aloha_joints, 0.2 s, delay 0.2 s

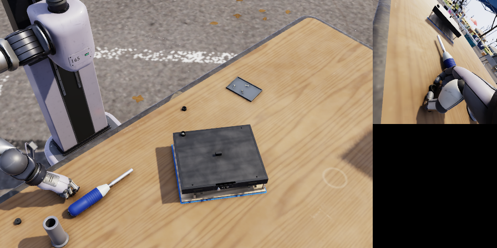R joints 132 79 32 101 -62 -44 -34, 464 -299 758, -9 4 -100, 77 64 -4, 16, tips 14 20 90, 14 60 92, 5 36 62, -8 34 56. Torso joints 623. Base. Camera 1144 -427 1788, -48 43 -77, 66 75 1
[2.298, 1.382, 0.565, 1.755, -1.077, -0.765, -0.593, 0.19, 0.014, 0.020, 0.090, 0.014, 0.060, 0.092, 0.005, 0.036, 0.062, -0.008, 0.034, 0.056, 0.623, 0.000, 0.000, 0.000]

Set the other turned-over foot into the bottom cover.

[2.298, 1.383, 0.562, 1.754, -1.082, -0.766, -0.590, 0.09, 0.014, 0.025, 0.090, 0.014, 0.051, 0.091, 0.005, 0.036, 0.063, -0.008, 0.034, 0.055, 0.623, 0.000, 0.000, 0.000]
